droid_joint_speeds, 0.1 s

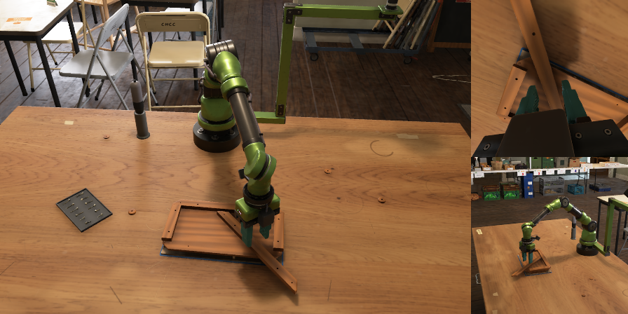R joints -8 46 12 73 -30 73 -33, 505 141 75, 0 0 -100, 56 -83 0, 40. Camera 1166 121 830, -79 -4 -61, -6 100 1

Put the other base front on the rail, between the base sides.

[-0.03, 0.02, 0.03, -0.02, -0.05, 0.00, -0.17, 0.57]
